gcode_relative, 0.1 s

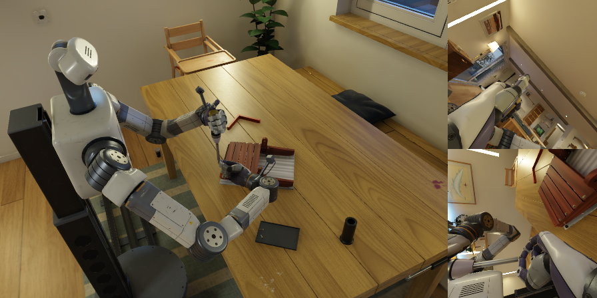R 430 -100 207, -78 51 35, 29 81 -51, 0, tips 18 41 106, 19 54 108, 6 45 62, -10 43 56, -22 42 51. L 394 -131 414, -72 -65 24, -69 64 -33, 0, tips 69 -93 80, 22 -49 86, 5 -42 81, -11 -41 78, -29 -45 74. Base. Camera 132 -1002 1037, 27 73 -63, 92 -40 -7

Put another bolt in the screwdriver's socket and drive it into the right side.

T1 G91 G1 X-0.6 Y-0.7 Z1.5
